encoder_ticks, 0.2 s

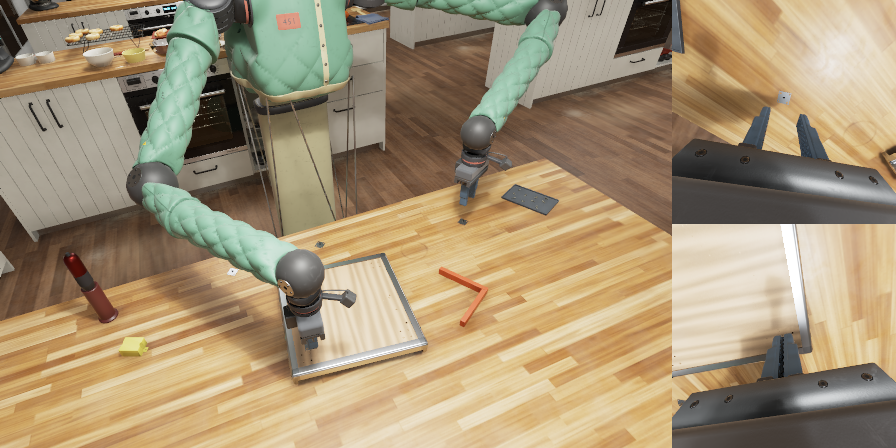R joints 46 32 -51 79 -127 93 130, 873 -264 81, -1 0 -100, 99 -14 -1, 3. L joints 70 62 -101 118 66 -70 89, 600 315 95, 0 0 -100, 46 -89 0, 38. Torso joints 814. Base. Camera 1390 -357 821, -74 24 -63, 36 93 -7
2574,2416,1472,2942,600,3104,3528,3,2841,2751,897,3388,2802,1257,3056,38,814,0,0,2048

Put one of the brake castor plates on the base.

2568,2418,1470,2929,598,3090,3513,0,2842,2751,897,3388,2802,1257,3056,38,814,0,0,2048
